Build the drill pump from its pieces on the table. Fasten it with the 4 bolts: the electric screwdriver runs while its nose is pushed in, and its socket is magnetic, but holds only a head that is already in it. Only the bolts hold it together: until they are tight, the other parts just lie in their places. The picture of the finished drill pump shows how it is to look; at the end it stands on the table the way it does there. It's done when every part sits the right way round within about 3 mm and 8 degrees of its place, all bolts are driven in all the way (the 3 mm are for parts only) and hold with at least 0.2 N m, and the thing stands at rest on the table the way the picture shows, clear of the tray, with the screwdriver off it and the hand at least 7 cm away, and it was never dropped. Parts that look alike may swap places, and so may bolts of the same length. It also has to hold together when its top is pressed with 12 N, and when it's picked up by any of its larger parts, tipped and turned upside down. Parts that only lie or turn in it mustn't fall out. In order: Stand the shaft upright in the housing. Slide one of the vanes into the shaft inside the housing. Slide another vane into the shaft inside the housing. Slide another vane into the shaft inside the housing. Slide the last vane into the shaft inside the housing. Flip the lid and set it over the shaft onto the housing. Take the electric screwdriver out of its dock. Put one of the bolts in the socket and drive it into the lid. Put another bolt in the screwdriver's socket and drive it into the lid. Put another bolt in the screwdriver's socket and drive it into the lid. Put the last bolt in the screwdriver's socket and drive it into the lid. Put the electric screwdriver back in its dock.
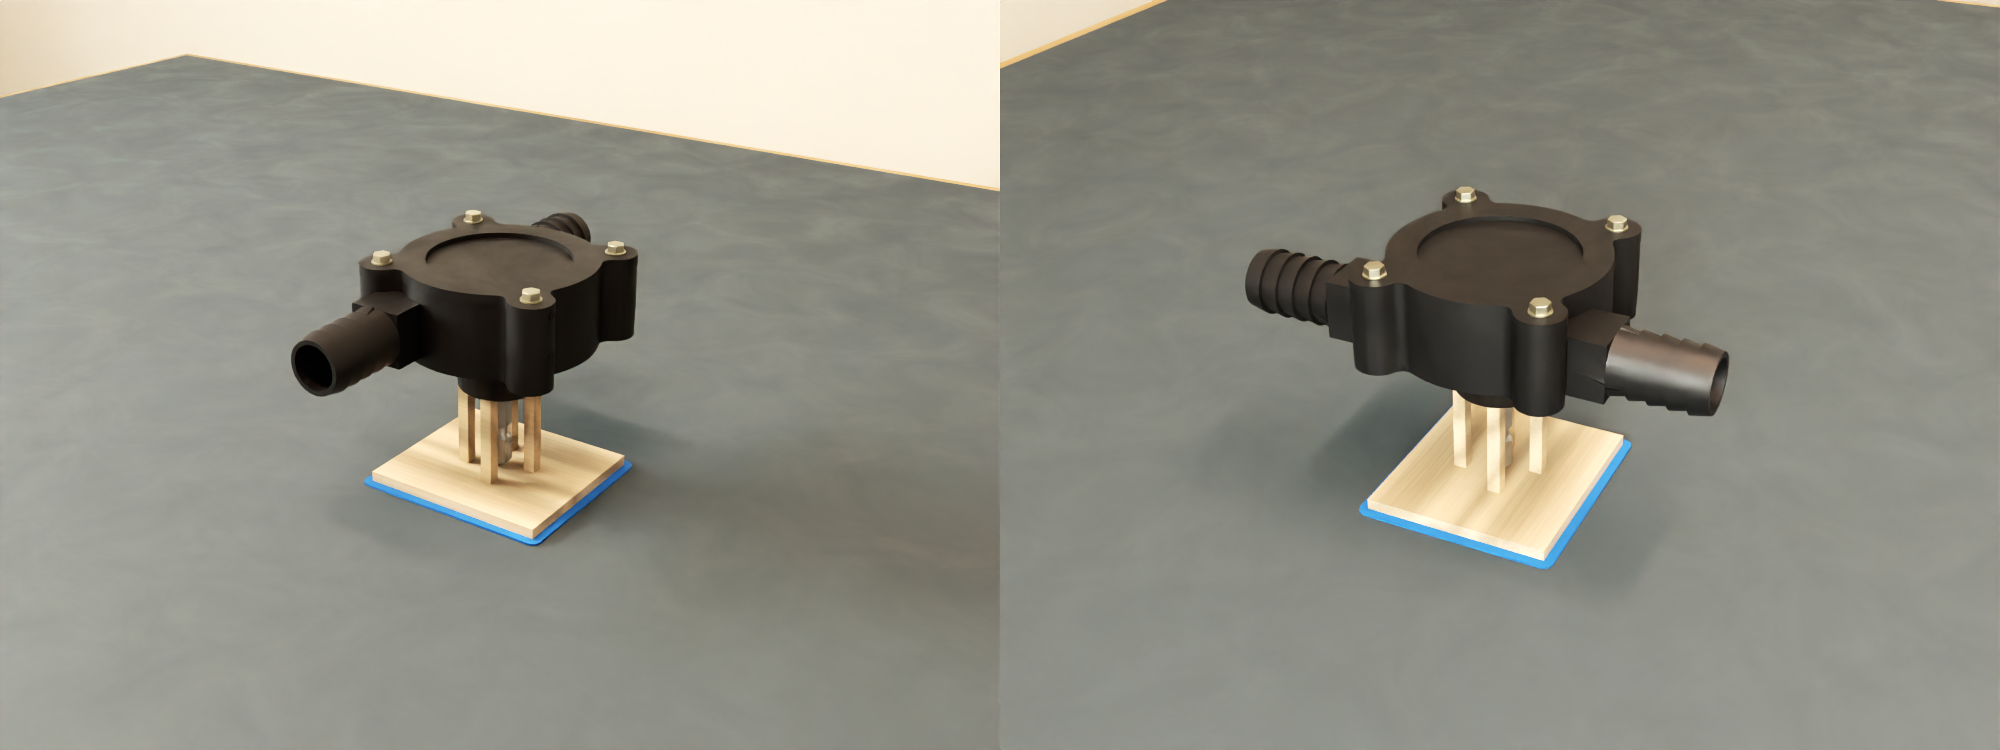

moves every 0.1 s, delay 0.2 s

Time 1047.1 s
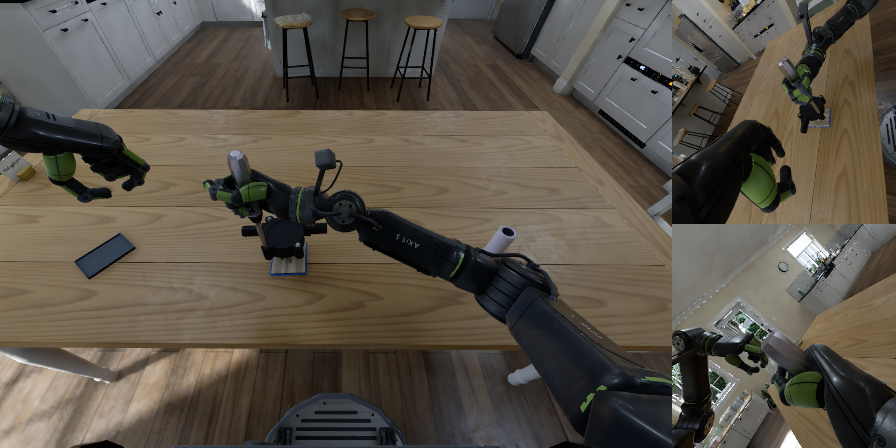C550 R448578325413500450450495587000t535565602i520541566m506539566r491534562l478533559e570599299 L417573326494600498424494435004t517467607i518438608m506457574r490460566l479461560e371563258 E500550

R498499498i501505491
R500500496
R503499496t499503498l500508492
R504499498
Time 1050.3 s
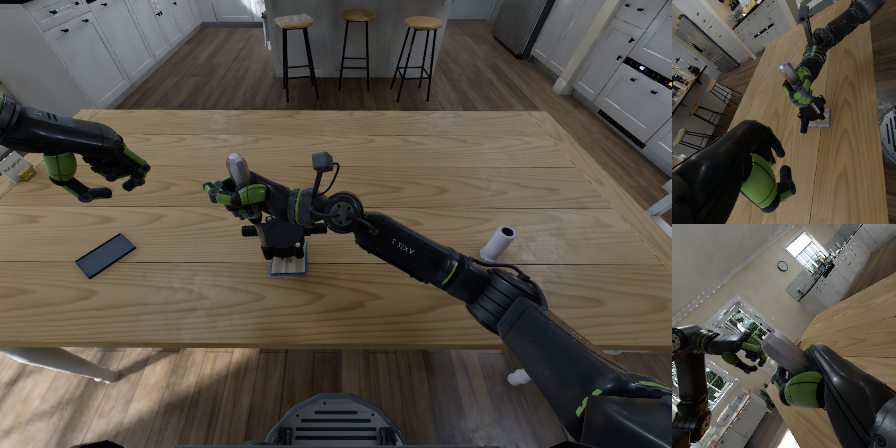C550 R448579325413501450450496587000t535565602i520541566m505539566r491534562l478533559e567603297 L417573326494600498424494435004t517467607i518438608m506457574r490460566l479461560e370563259 E500550

R501503499
hold
Rl500508492
hold
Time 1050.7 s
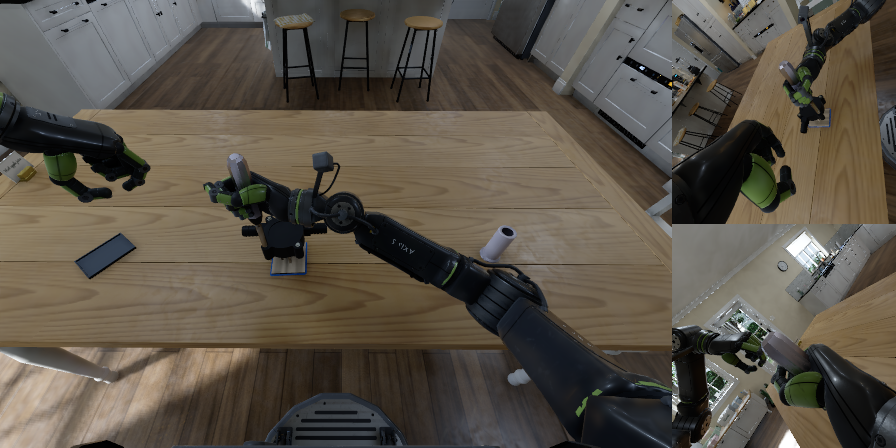C550 R448579325413501450450496587000t535565602i520541566m505539566r491534562l478533559e567603296 L417573326494600498424494435004t517467607i518438608m506457574r490460566l479461560e370563259 E500550

hold
R502502500
hold
R502503500
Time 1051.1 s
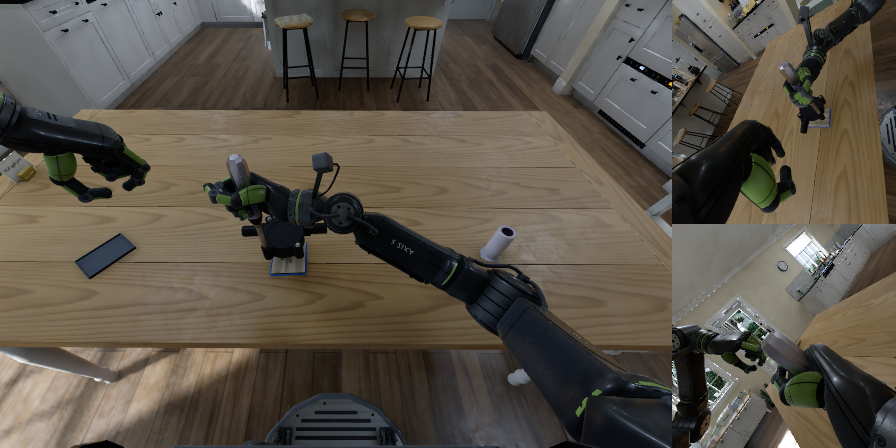C550 R448579325413501450450496587000t535565602i520541566m505539566r491534562l478533559e567603296 L417573326494600498424494435004t517467607i518438608m506457574r490460566l479461560e370563259 E500550

hold
hold
hold
Ri501504489
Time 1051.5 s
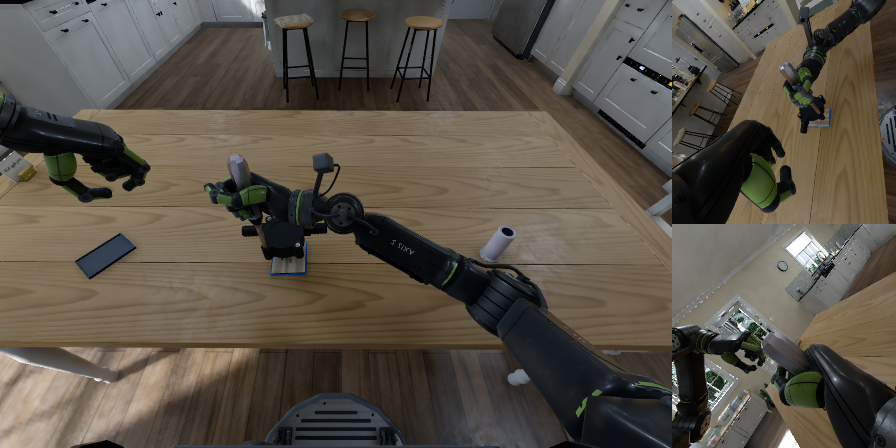C550 R448580325413501450450496587000t535565602i520541566m505539566r491534562l478533559e567604296 L417573326494600498424494435004t517467607i518438608m506457574r490460566l479461560e371563259 E500550

R501503499
hold
Rm500506489
hold
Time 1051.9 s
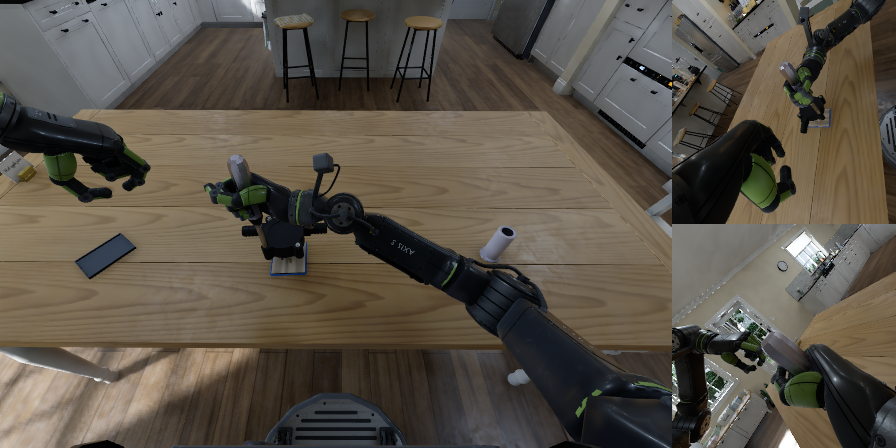C550 R448580325413501450450496587000t535565602i521541566m505539566r491534562l478533559e567604296 L417573326493600498424494435004t517467607i518438608m506457574r490460566l479461560e370563259 E500550

hold
R502503500i500505490
hold
Rt499503498
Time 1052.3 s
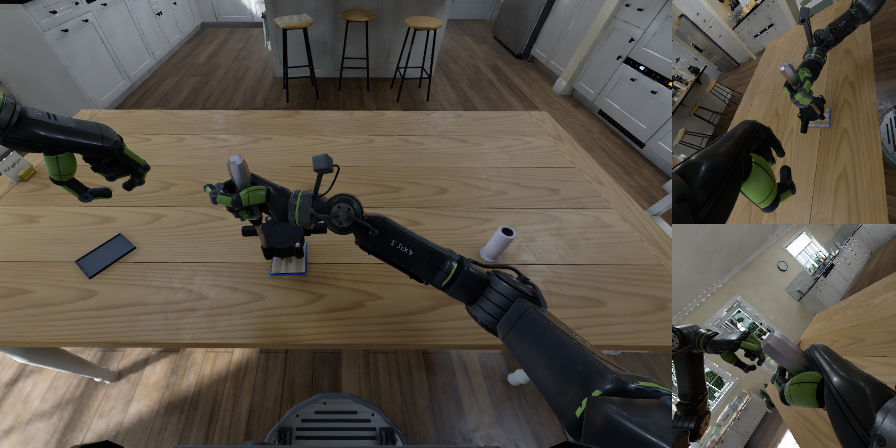C550 R448580325413501450450496587000t535565602i521541566m505539566r491534562l478533559e567604296 L417573326494600498424494435004t517467607i518438608m506457574r490460566l479461560e370563259 E500550

hold
hold
hold
R501503499
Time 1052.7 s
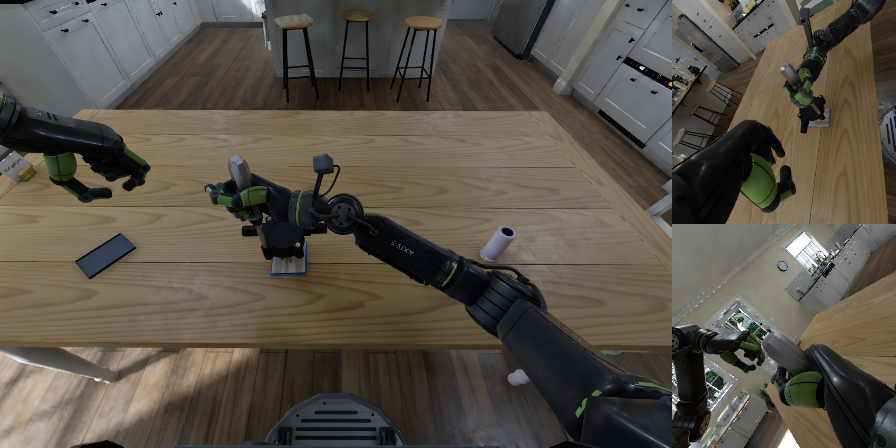C550 R448580325413501450450496587000t535565602i520541566m505539566r491534562l478533559e567604296 L417573326494600498424494435004t517467607i518438608m506457574r490460566l479461560e371563259 E500550

hold
hold
hold
Rl500508491
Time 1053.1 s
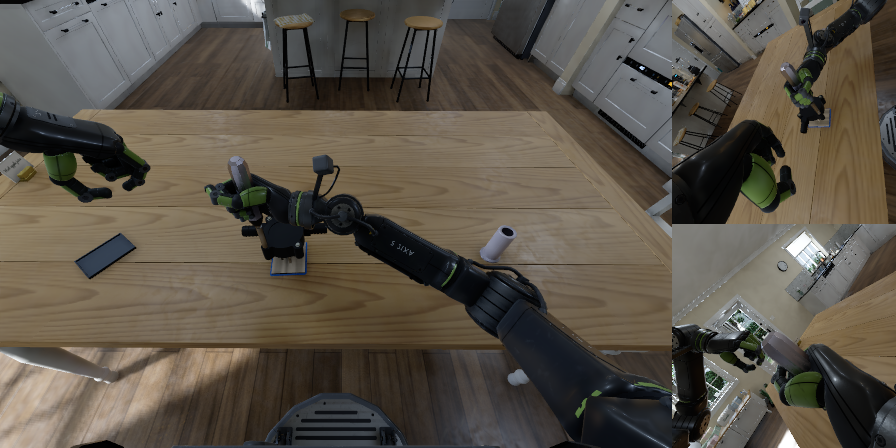C550 R448580325413501450450496587000t535565602i520541566m505539566r491534562l478533559e567604296 L417573326493600498424494435004t517467607i518438608m506457574r490460566l479461560e370563259 E500550

Re495509493
hold
hold
hold
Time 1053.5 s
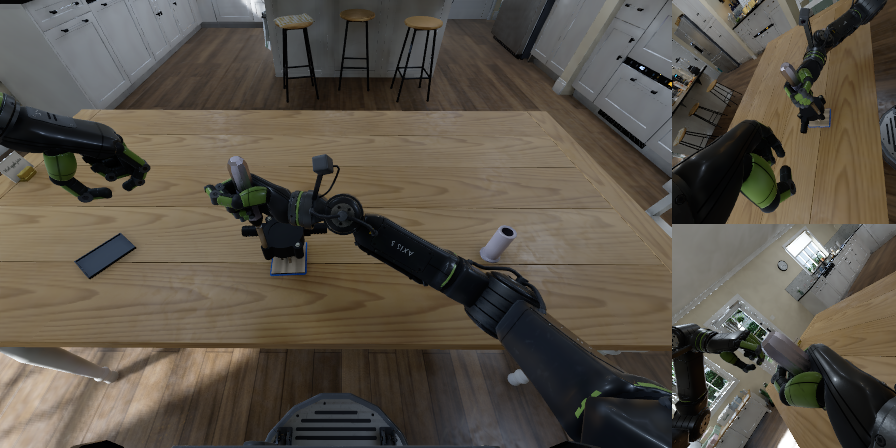C550 R448580325413501450450496587000t535565602i520541566m505539566r491534562l478533558e566606295 L417573326493600498424494435004t517467607i518438608m506457574r490460566l479461560e370563259 E500550

Rt499503499
hold
hold
hold
hold
Rl500508492
hold
hold
Rt499503497
R501503500
hold
hold
Ri501505490
hold
hold
hold
hold
Rt499502499
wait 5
Rr498511494
hold
hold
hold
hold
Rr499510493l501508491
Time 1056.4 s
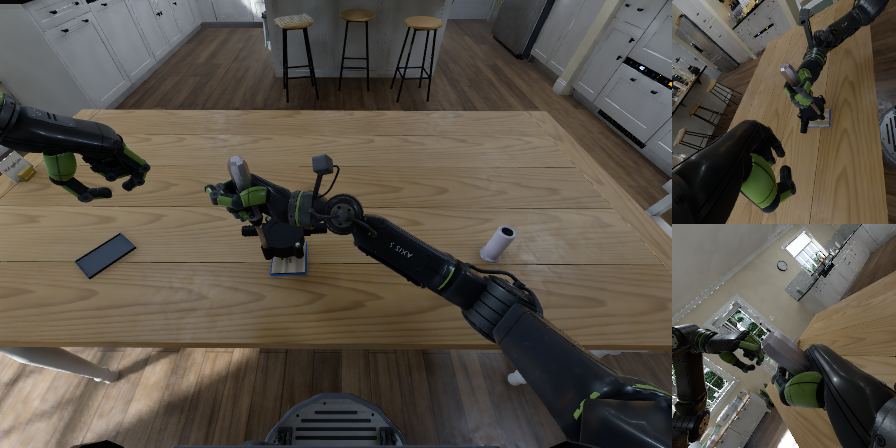C550 R448580326413501450450496587000t534565602i521541566m505539566r490534562l478533559e566606295 L417573326494600498424494435004t517467607i518438608m506457574r490460566l479461560e370563259 E500550

hold
hold
hold
hold
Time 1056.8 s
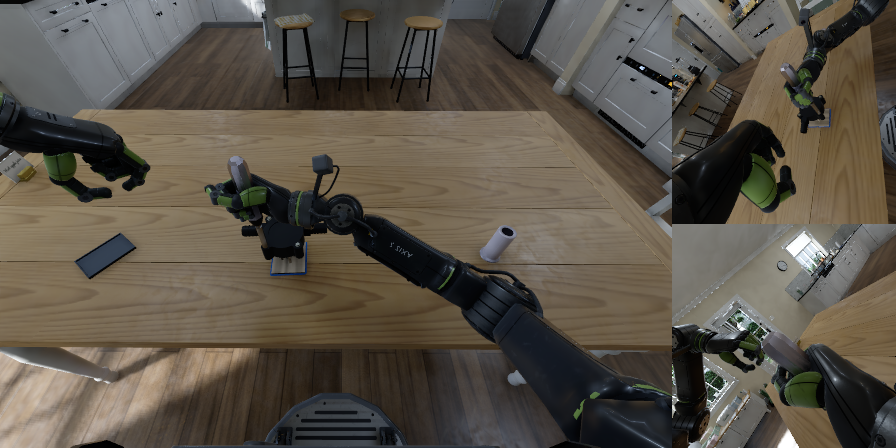C550 R448580326413501450450496587000t535566601i520541566m505539566r491534562l478533559e566606295 L417573326494600498424494435004t517467607i518438608m506457574r490460566l479461560e370563259 E500550

hold
hold
hold
Rl500508492
hold
Rt500502499
Ri500505490
hold
hold
Rt499503499
hold
hold
hold
Ri501505490
Rt499503497
hold
hold
hold
hold
hold
hold
hold
hold
hold
Rr499511493
hold
Rt500502499
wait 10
Rt499503499
hold
hold
hold
hold
hold
hold
hold
Rt499503497
hold
hold
hold
hold
hold
hold
Ri500505491
Rt499502499
hold
R502502499l500508492
R502499499
R501495500
R501492499
R502489498i501505490
R502480498
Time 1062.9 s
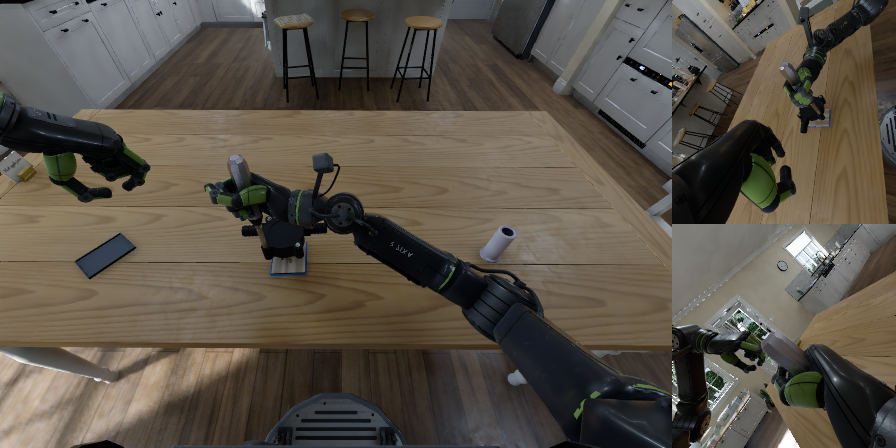C550 R448580325413501450450496587000t534565602i520541566m505539566r491534562l478533559e566605295 L417573326494600498424493435004t517467607i518438608m506457574r490460566l479461560e371563259 E500550

R504476498502501500500
R513476500503504502500 L501498498
R524476503503507504500
R537481505503509505500
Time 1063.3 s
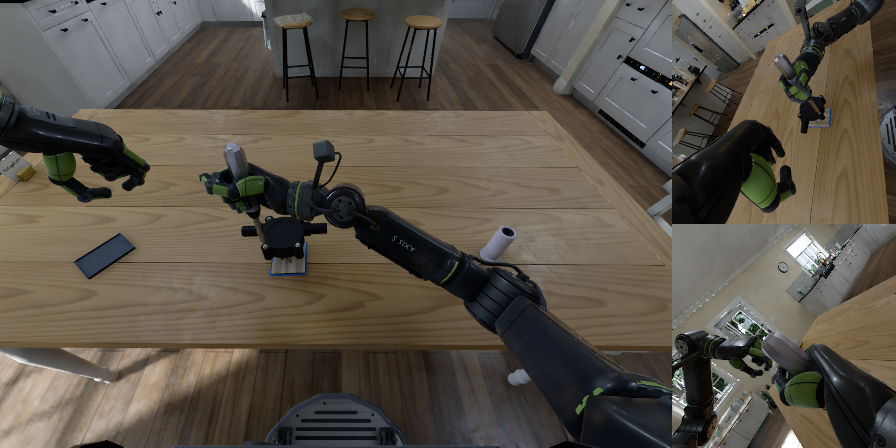C550 R449572325413500451452494587000t534565602i520541566m505539566r491534562l478533559e568602297 L417573326494600498424494435004t517467607i518438608m506457574r490460566l479461560e371563258 E500550

R547486505503510505500r499510493
R551489504503510505500
R552491504503510505500
R551494505502509504500
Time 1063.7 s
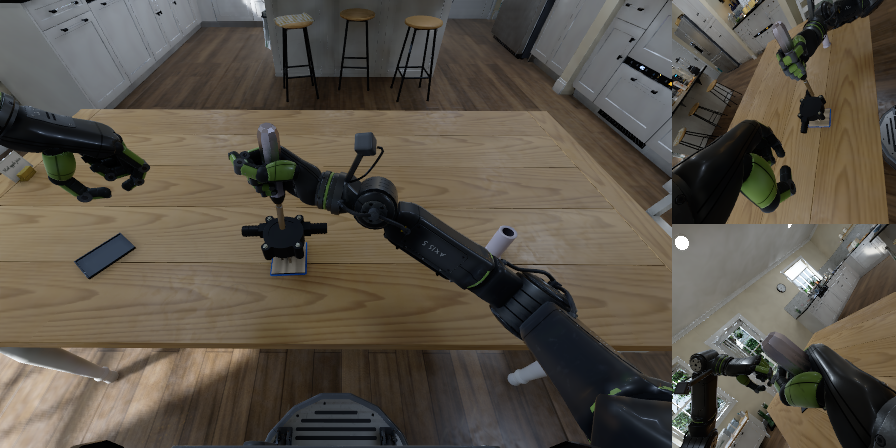C550 R466565328407495464465488593000t534565602i520541566m505539566r491534562l478533559e582604290 L417573326494600498424494435004t517467607i518438608m506457574r490460566l479461560e370563258 E500550

R550496506501509503500
R549496505501509503500
R549496504501509503500
R550497504500510503500
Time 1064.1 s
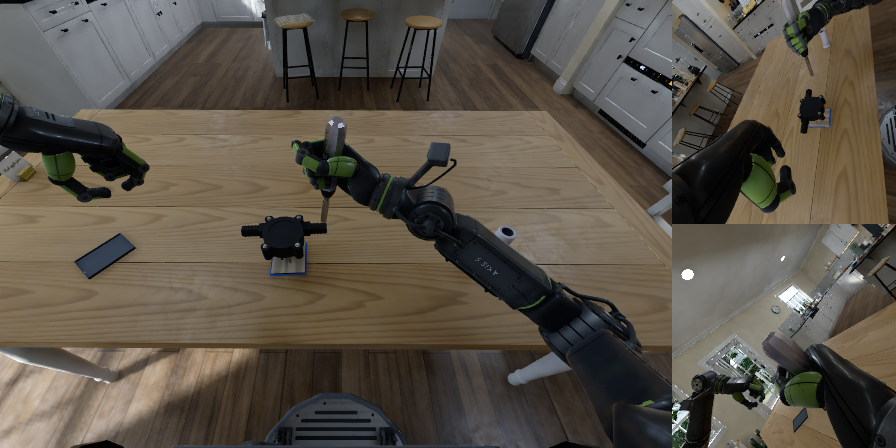C550 R487563332403490478480484597000t534565602i520541566m505539566r491534562l478533559e598603279 L417573326494600498424494435004t517467607i518438608m506457574r490460566l479461560e370563258 E500550

R551498505499510502500
R550498504499509501500
R551497504499510501500
R551498505498511500500e522489465
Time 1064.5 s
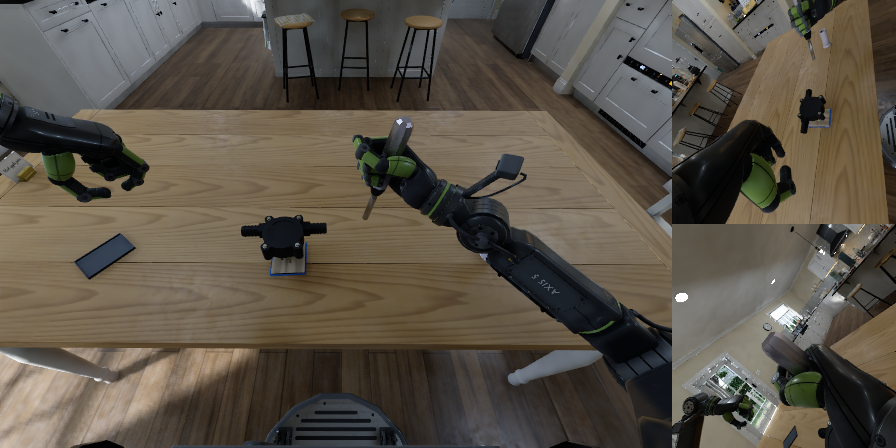C550 R509562335401486493495484599000t534565602i520541566m505539566r491534562l478533559e614596267 L417573326494600498424494435004t517467607i518438608m506457574r490460566l479461560e370563258 E500550

R551499506498510500500e510505463
R550498506498510499500t500502499e508502466
R550497507497510498500
R551497508497511498500l500507491
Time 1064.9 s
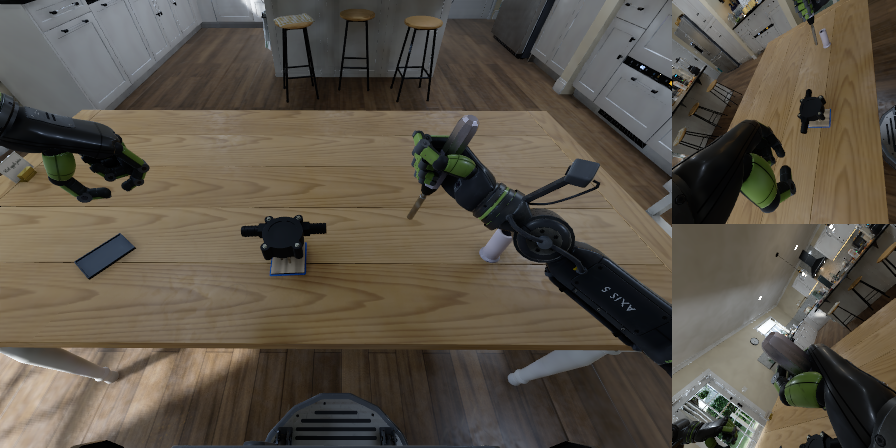C550 R530562338401486509510487599000t534565602i520541566m505539566r491534562l478533559e621593252 L417573326494600498424494435004t517467607i518438608m506457574r490460566l479461560e370563258 E500550

R550498510497511498500
R550499512496511497500
R549500514496511496500
R550502515496512496500
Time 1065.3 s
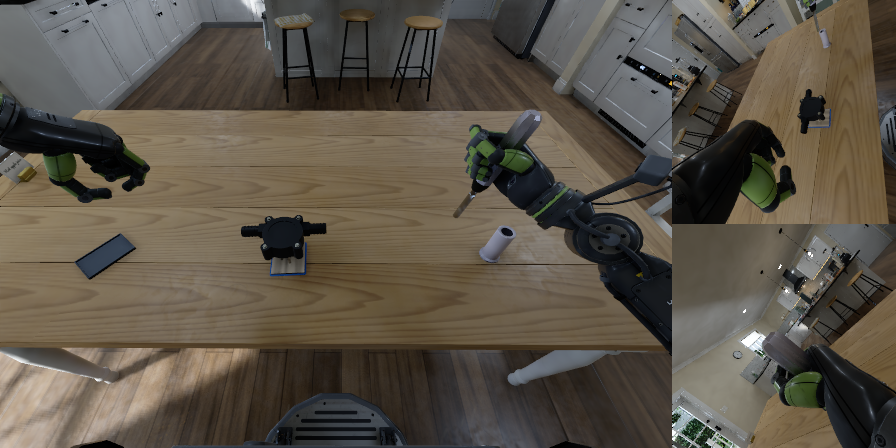C550 R552561343404490525526491596000t535565602i520541566m505539566r491534562l477532558e625588242 L417573326494600498424494435004t517467607i518438608m506457574r490460566l479461560e370563258 E500550

R550504517497512496500l500508492
R545510517497511496500
R538517515497510497500
R525524511498508498500l501508492
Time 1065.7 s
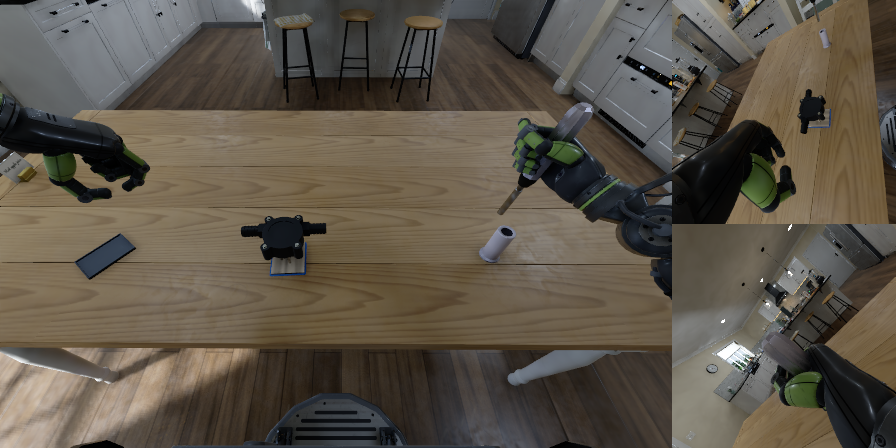C550 R573563351409496541541494591000t535565602i520541566m505539566r491534562l477532558e627585238 L417573326493600498424493435004t517467607i518438608m506457574r490460566l479461560e370563258 E500550

R511526506499505499500t499503499
R504524502i501504489
R502518500500501499500
R500509499
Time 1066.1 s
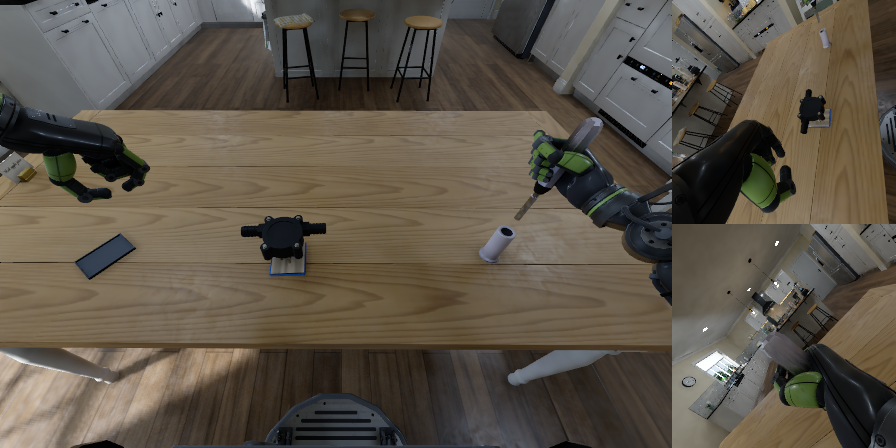C550 R582574355413499550550495587000t535565602i520541566m505539566r491534562l478533558e623593237 L417573326493600498424493435004t517467607i518438608m506457574r490460566l479461560e370563258 E500550

hold
R500499499499500499500
hold
Rt499503497
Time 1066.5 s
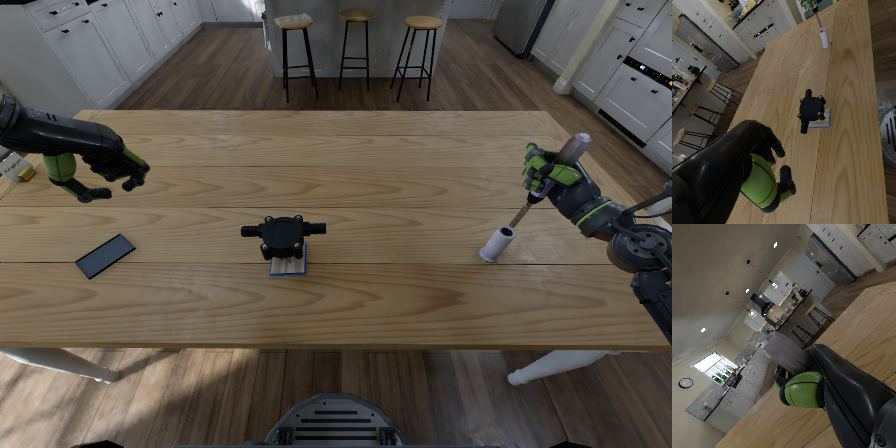C550 R583578355414499550550495586000t535565603i521540566m505539566r491534562l478533558e621596237 L417573326493600498424493435004t517467607i518438608m506457574r490460566l479461560e370563258 E500550

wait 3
Ri500505490
hold
hold
Rr499511494
hold
Rt499502499m501505489
hold
hold
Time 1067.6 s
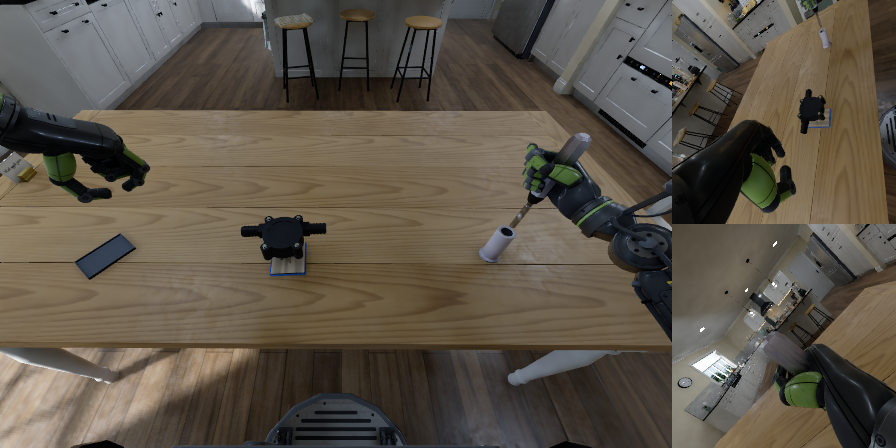C550 R583578355414500550550495586000t534565602i520541566m506539566r491534562l478533558e622595237 L417573326493600498424493435004t517467607i518438608m506457574r490460566l479461560e370563258 E500550

Ri501505490
hold
Rm500505489
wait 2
Rr499510493
R500502500
R500510501m499505489
R500519501
R499527500
R499531499
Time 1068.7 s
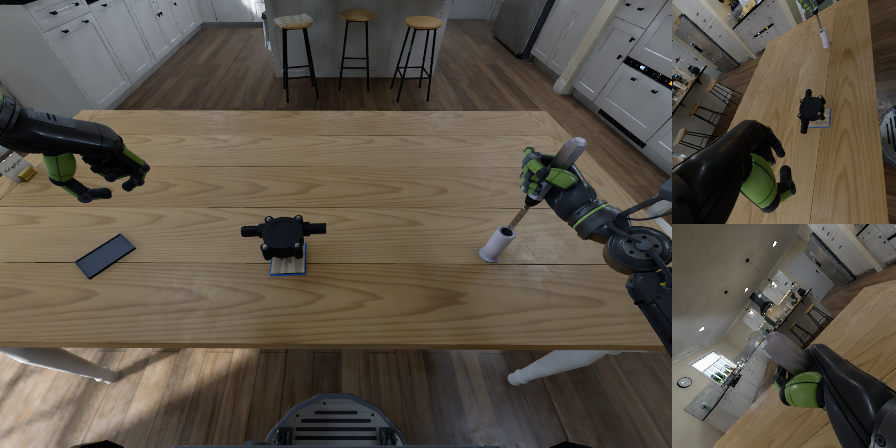C550 R583583356414500550550496586000t534565602i520541566m505539566r491534562l478533558e618600237 L417573326493600498424493435004t517467607i518438608m506457574r490460566l479461560e370563258 E500550

R499533498
R499530498
R499524499
R500517500
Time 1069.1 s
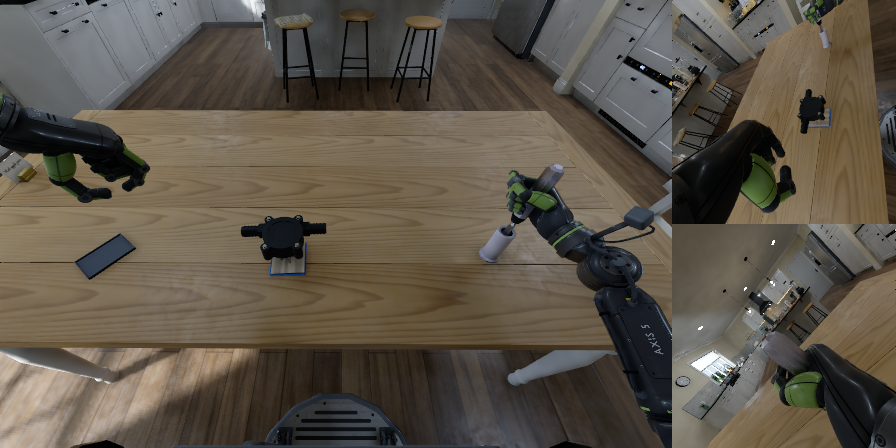C550 R582597356414500550550495586000t534565602i520541566m505539566r491534562l478533558e607612236 L417573326493600498424493435004t517467607i518438608m506457574r490460566l479461560e370563258 E500550

R500507500r498511493
Rm500505489
R500498499
Rt500502499
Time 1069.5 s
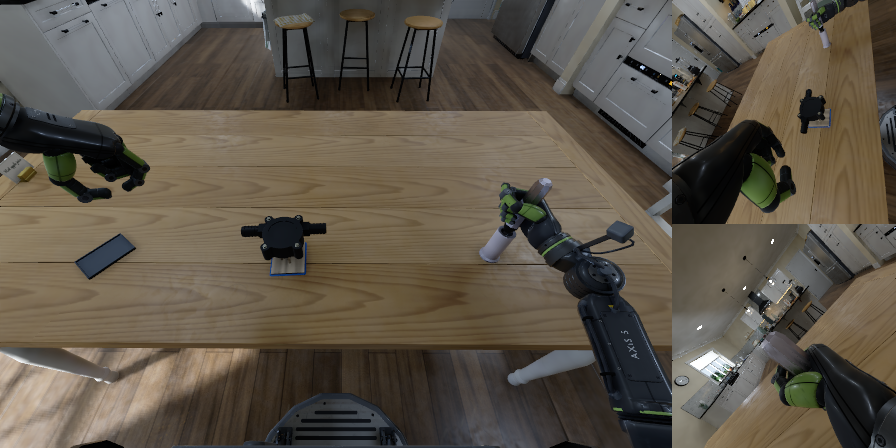C550 R582602356414500550550496586000t534565602i520541566m505539566r490534562l478533558e603615237 L417573326493600498424493435004t517467607i518438608m506457574r490460566l479461560e370563258 E500550

hold
hold
R500499499r499511493
hold
Rm501506489
Rl500508493
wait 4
R501500499m500505489
R501503499
R501504500t499503498r499511493
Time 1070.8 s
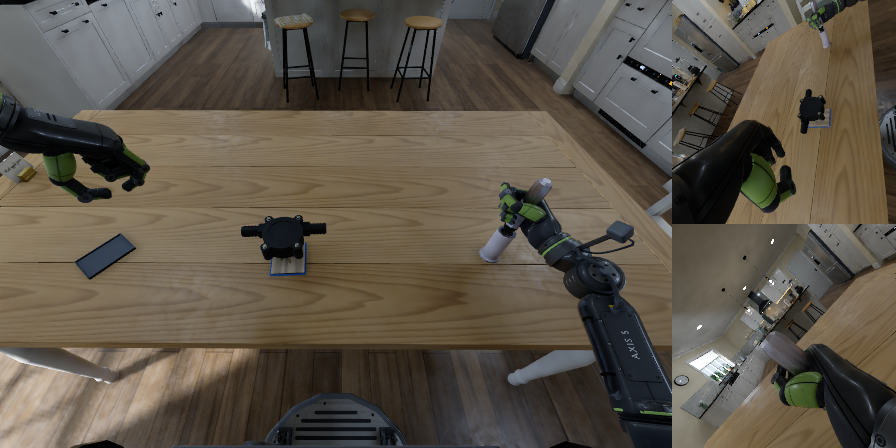C550 R582602356414500550550496586000t535565602i520541566m506539566r490534562l478533559e603615236 L417573326493600498424493435004t517467607i518438608m506457574r490460566l479461560e370563258 E500550

R501504500l501508492
R501504499
R501505498m499505489
R501504499l500508492
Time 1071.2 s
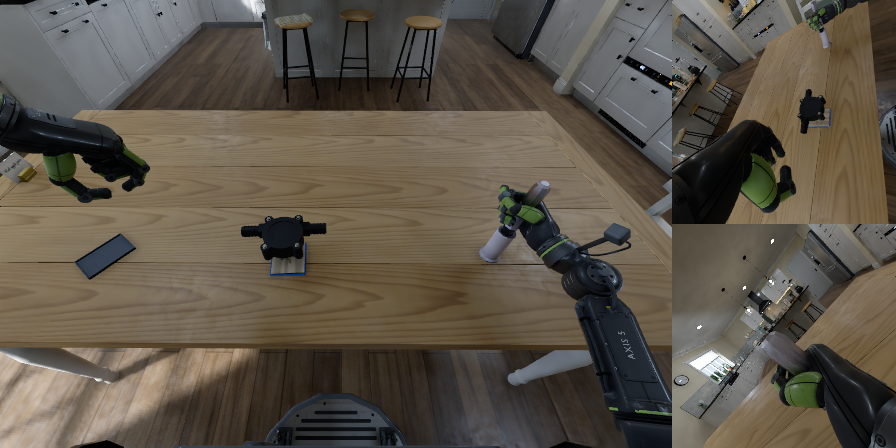C550 R583604356414500550550496586000t535565602i520541566m506539566r491534562l478533559e602617237 L417573326493600498424493435004t517467607i518438608m506457574r490460566l479461560e370563258 E500550

R502504499
R501499499
hold
hold
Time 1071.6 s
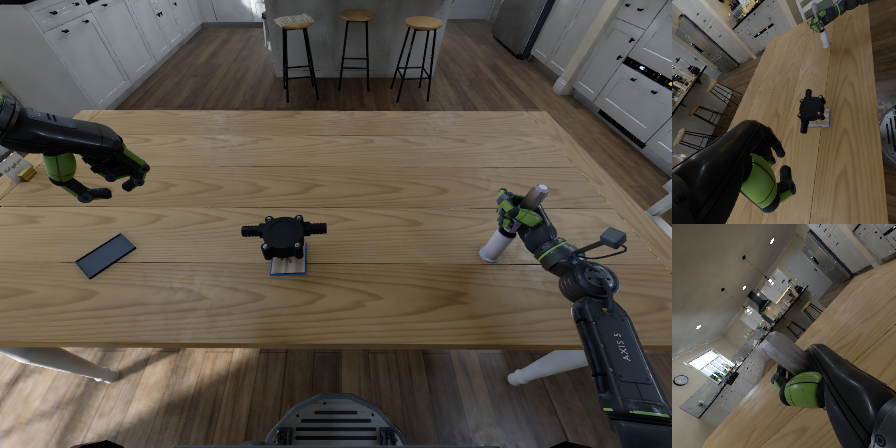C550 R583606356414500550550495586000t535565602i520541566m505539566r491534562l478533559e601617237 L417573326494600498424494435004t517467607i518438608m506457574r490460566l479461560e370563259 E500550

hold
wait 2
Rm500505489
R501499500500500500500t499500500i500500499m500500498r500503497l500503497
Rt500497503i500497505m501500500
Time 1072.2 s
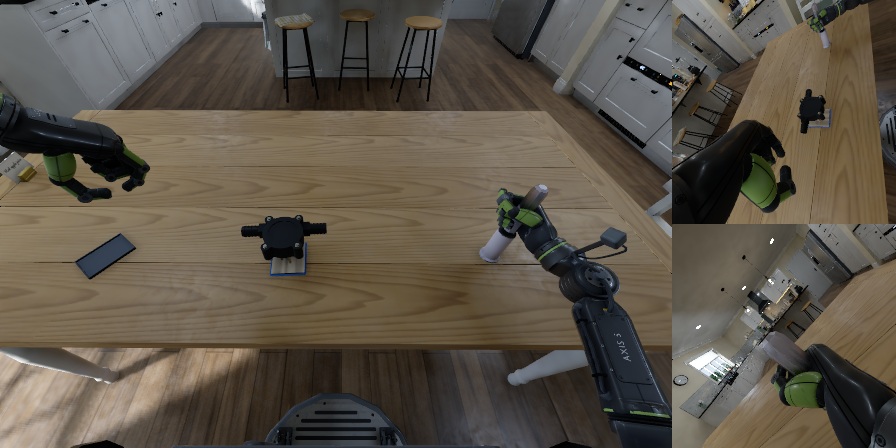C550 R583605356414500550550496586000t535565602i520541566m505539566r491534562l478533559e601617236 L417573326493600498424493435004t517467607i518438608m506457574r490460566l479461560e370563258 E500550

R501499499t499484513i500496528m500498511r500500503l501502500
Rt494462523i501519553m499517543r499506531l502500513
Rt486438519i502559553m499544555r497538556l498517540
Rt486448509i501565531m499565542r497563553l494553545
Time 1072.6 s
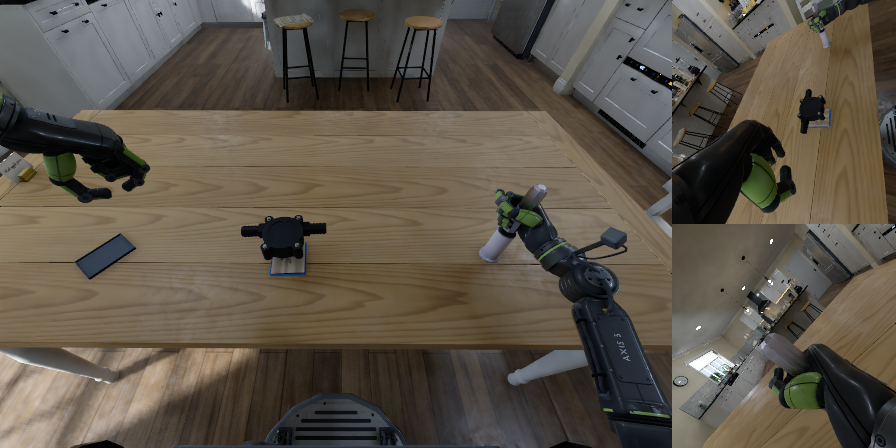C550 R583606356414500551551496586000t535548616i520536595m505538583r491532571l477532564e601617236 L417573326493600498424493435004t517467607i518438608m506457574r490460566l479461560e370563258 E500550

Rt488465499i499539505m499545516r498566526l492569526
Rt491481496i499515497m500520502l494553502
Ri500509497m500512499r500516498l500525493
Rt497494498m500509499r500506499l502508496
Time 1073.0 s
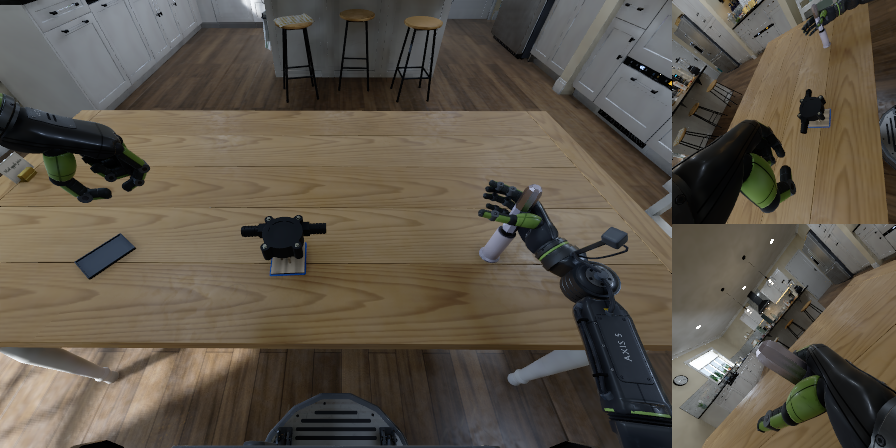C550 R583605356414500550550496586089t518494625i521599626m504597626r488601623l470596606e601617237 L417573326493600498424493435004t517467607i518438608m506457574r490460566l479461560e370563258 E500550

R500499499i500504499
R505499496
R511498493
R515499491
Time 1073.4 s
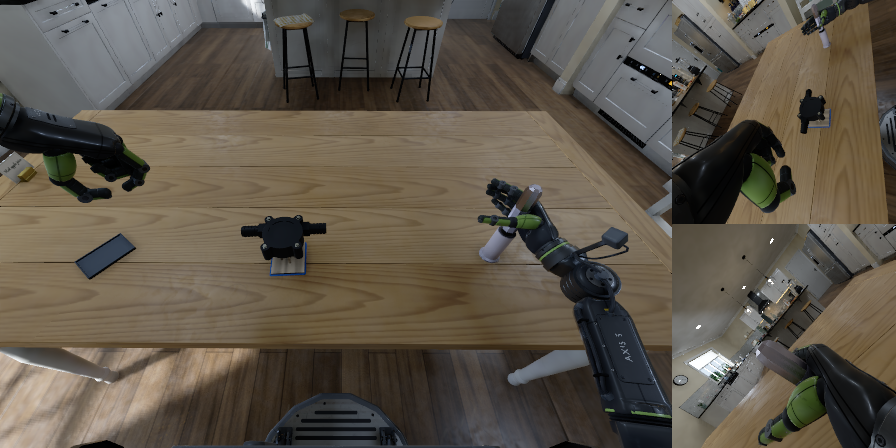C550 R584605355414500550550496586096t515488623i521606624m504606625r488607622l472603603e601617236 L417573326493600498424493435004t517467607i518438608m506457574r490460566l479461560e370563258 E500550

R518500490e497502496
R522500486e493504495
R527499482
R531499480
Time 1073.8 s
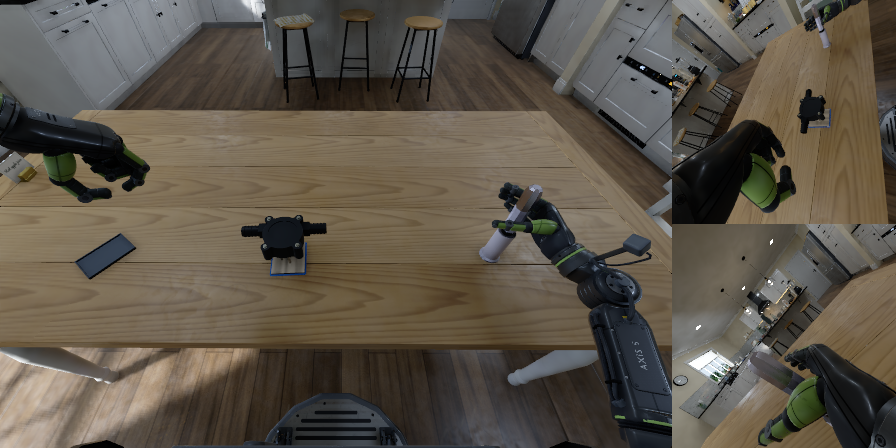C550 R592605351414500550550496586096t515488623i521606624m504606625r488607622l472603603e600618234 L417573326493600498424493435004t517467607i518438608m506457574r490460566l479461560e370563258 E500550

R532500480
R527500484
R519499490e501500499
R510499495
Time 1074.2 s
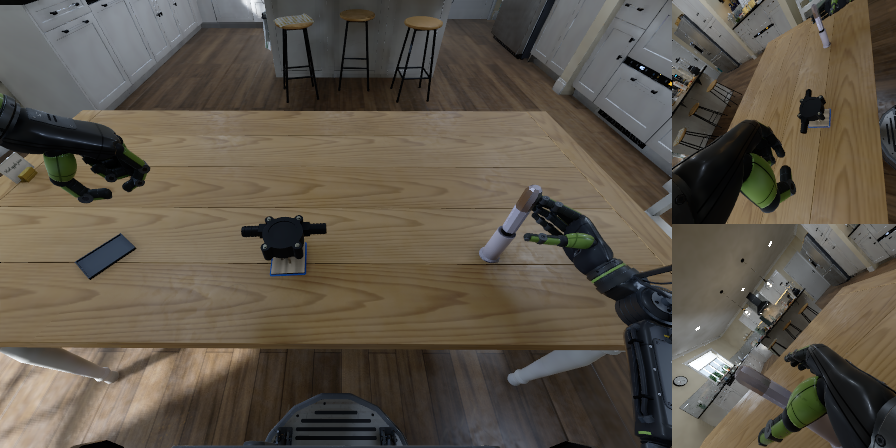C550 R604606343414500550550496586096t515488623i521606624m504606625r488607622l472603603e602616230 L417573326493600498424493435004t517467607i518438608m506457574r490460566l479461560e370563258 E500550

hold
hold
hold
hold
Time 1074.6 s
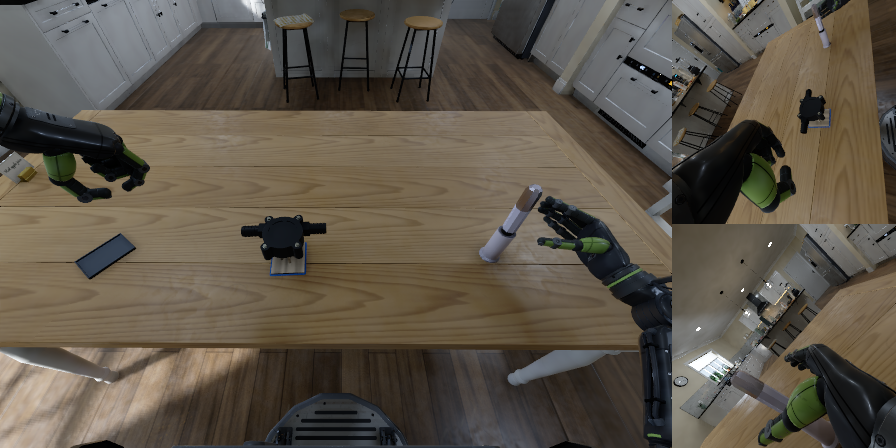C550 R607605341414500550550496586096t515488623i521606624m504606625r488607622l472603603e602616230 L417573326493600498424493435004t517467607i518438608m506457574r490460566l479461560e370563259 E500550

hold
hold
hold
hold
